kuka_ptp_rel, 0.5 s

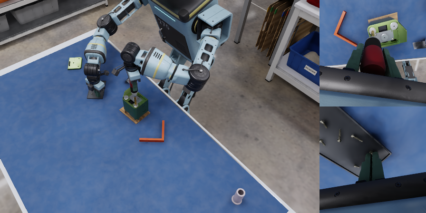R joints 86 10 -84 53 -111 77 -149, 583 -93 15, 0 -1 -100, -24 97 0, 2. L joints 104 38 -72 98 -92 105 39, 504 197 289, 0 0 -100, -34 -94 0, 37. Torso joints 458. Base. Camera 1018 1024 1329, -40 -48 -78, -78 63 1

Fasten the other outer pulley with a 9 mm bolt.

R: PTP_REL {A1 1.09, A2 0.98, A3 3.42, A4 1.11, A5 4.75, A6 4.11, A7 3.70}
R: GRIP(0.3)
L: PTP_REL {A1 7.57, A2 -2.63, A3 -6.90, A4 -2.06, A5 5.49, A6 -2.87, A7 5.88}
L: GRIP(27.5)
